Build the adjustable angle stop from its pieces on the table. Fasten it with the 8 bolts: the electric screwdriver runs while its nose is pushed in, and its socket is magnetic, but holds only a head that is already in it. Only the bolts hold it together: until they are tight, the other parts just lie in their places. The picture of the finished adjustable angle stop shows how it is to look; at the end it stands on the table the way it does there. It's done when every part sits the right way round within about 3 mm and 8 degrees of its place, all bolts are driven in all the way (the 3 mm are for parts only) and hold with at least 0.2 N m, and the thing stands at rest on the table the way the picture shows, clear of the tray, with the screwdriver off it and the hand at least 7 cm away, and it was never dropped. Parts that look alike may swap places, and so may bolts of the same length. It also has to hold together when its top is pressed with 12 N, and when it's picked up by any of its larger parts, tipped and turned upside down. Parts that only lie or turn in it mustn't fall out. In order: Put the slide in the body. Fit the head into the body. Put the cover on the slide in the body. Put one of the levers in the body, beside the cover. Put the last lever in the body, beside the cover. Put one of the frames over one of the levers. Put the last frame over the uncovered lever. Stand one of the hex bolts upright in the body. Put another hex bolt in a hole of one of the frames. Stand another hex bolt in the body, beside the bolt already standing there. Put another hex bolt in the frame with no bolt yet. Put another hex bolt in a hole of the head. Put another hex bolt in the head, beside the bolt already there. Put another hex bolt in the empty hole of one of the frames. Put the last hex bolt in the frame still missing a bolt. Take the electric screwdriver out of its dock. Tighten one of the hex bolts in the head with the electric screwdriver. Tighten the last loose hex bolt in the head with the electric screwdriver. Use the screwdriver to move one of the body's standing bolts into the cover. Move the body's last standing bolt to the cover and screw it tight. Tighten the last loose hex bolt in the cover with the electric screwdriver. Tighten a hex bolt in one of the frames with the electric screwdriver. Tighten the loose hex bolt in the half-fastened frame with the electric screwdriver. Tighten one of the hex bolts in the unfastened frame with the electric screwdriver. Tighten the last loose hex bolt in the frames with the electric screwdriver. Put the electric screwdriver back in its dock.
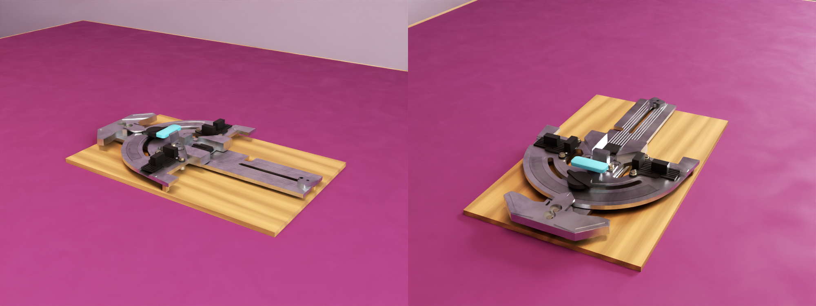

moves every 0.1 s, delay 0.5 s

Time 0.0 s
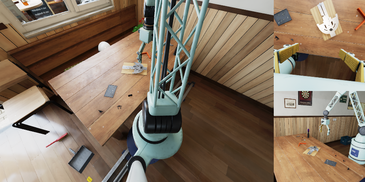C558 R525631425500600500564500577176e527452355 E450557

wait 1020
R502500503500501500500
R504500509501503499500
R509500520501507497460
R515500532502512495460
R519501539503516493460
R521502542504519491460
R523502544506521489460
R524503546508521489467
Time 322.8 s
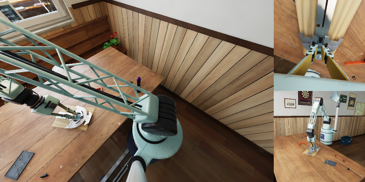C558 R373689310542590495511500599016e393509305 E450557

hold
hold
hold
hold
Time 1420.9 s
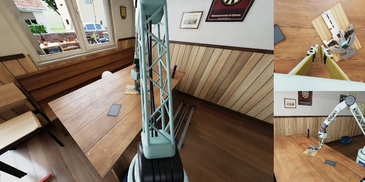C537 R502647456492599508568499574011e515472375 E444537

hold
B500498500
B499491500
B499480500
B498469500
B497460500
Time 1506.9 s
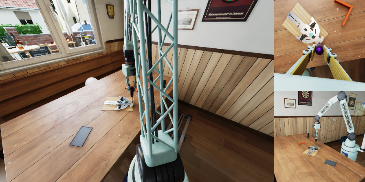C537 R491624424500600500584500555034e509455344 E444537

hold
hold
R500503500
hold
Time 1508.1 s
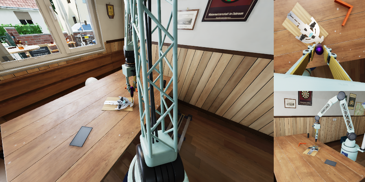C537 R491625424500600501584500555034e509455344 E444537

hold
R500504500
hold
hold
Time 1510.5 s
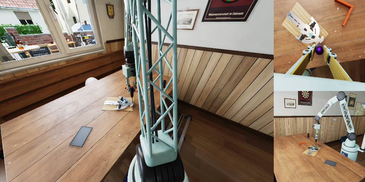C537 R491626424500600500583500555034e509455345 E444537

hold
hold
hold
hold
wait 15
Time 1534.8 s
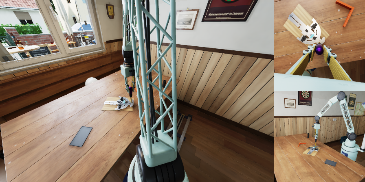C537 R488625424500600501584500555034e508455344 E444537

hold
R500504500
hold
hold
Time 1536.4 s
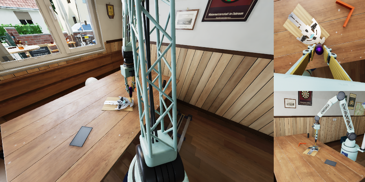C537 R488626424500600501583500555034e507455345 E444537

hold
hold
hold
hold
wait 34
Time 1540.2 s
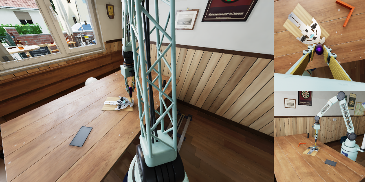C537 R488626424500600501584499555034e507455345 E444537

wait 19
R500500501
R500493501
R498483501501499500500
R494473500503498500500
R481472500504494501500
R465480501503489501500
R453489502501486500500
R448495503500486500500
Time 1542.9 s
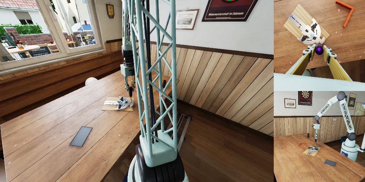C537 R488623424500600501583500555034e508455342 E444537

R447500502499486501500
R447502502499486502500
R449506502499486503500
R451509503499487502500
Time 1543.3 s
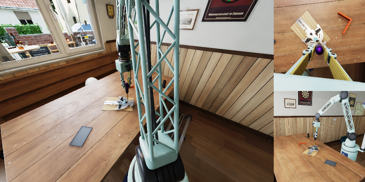C537 R474613424500600505575496567034e504452335 E444537

R458512504499489502500
R467514503499491501500
R479513502499494502500
R486509501499496502500
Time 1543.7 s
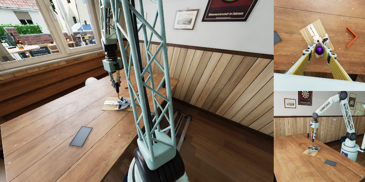C537 R452614425500600504559497581034e493456340 E444537

R493505501499498501500
hold
hold
hold
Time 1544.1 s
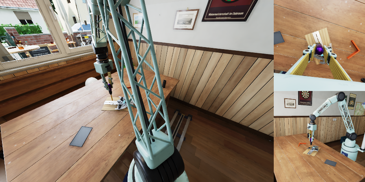C537 R437620426501600502547498588034e484461346 E444537

hold
hold
hold
hold
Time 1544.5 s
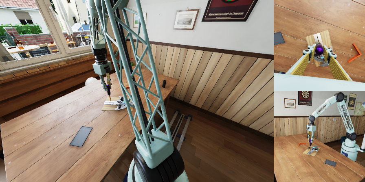C537 R435621426500600501545499589034e482462348 E444537

hold
hold
hold
hold
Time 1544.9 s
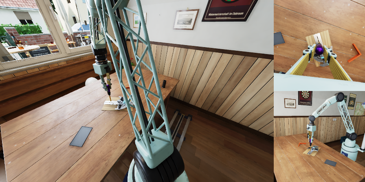C537 R435621426500600501545499589034e482462348 E444537

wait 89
R503501499
R506503498
R506505498
R505505498
R503504499
hold
hold
hold
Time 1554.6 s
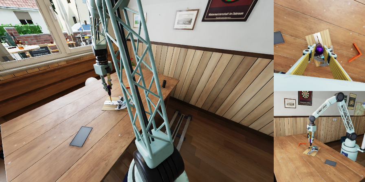C537 R437623425499600501545499589034e483462348 E444537

hold
hold
hold
hold
hold
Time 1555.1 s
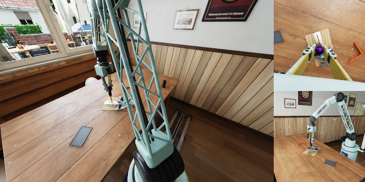C537 R437624425500600501545499589034e483462348 E444537

hold
hold
hold
hold
hold
hold
hold
hold
hold
hold
hold
hold
hold
hold
hold
hold
hold
hold
hold
R499499500
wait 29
R500500500
R500502500
R500504500
R500505500
R500506500
R500507500
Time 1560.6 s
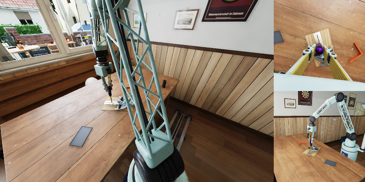C537 R437624425500600501545499589034e483462348 E444537

hold
R499505500
hold
hold
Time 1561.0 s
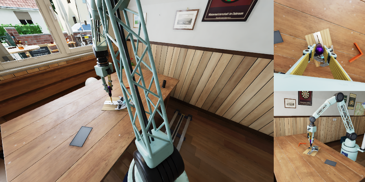C537 R437625425500600501545499589034e482463349 E444537

hold
hold
hold
hold
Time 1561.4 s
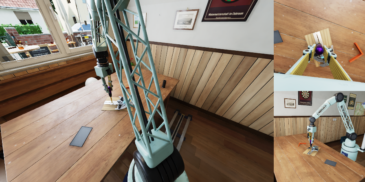C537 R437626426501600501546499589034e481463350 E444537

hold
R500504499
R500502499
R500500500
R499499500
R499498500
R500497499
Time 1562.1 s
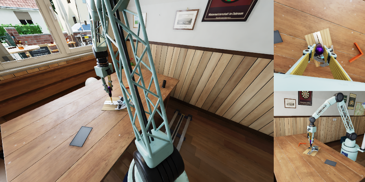C537 R437626425500600501545499589034e482463349 E444537

R501495500
R500493500
R499492500
R498493501
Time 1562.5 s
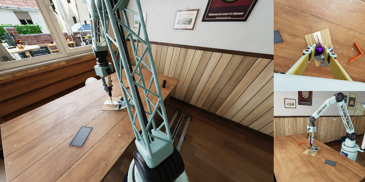C537 R437625425500600501545499589034e482462349 E444537

R497493502
R495496503
R494498503
R495499502
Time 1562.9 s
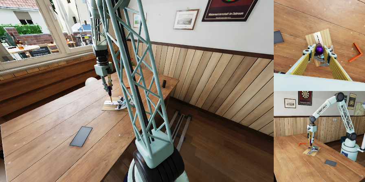C537 R437622425500600501545499589034e483461348 E444537

hold
R500499500
hold
hold
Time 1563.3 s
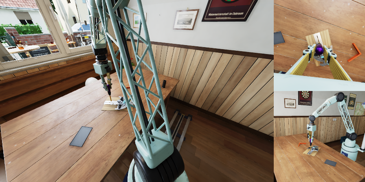C537 R435621426500600501545499589034e482462348 E444537

hold
hold
hold
hold
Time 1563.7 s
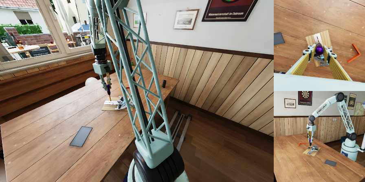C537 R435621427500600501545499589034e482462348 E444537

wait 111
R501498500500502501500
R504497500500506502500
R508495500499512504500
R512494500498520507500
R515494500497527509500
R517496501496531509500
R518497501495533509500
R518499501494533508500
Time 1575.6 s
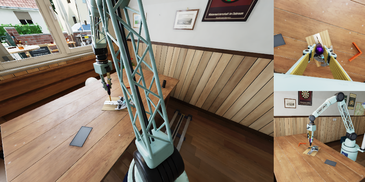C537 R436620427497600501554501584034e485461347 E444537

R519501501493533508500
R518504501493532507500
R517506500492531507500
R515510501492530506500
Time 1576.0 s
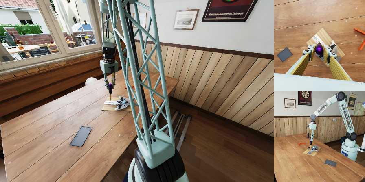C537 R443618427483598500584515551034e494458345 E444537

R514511501493526504500
R509509500495518502500
R505506500496510501500
R502503500498504500500
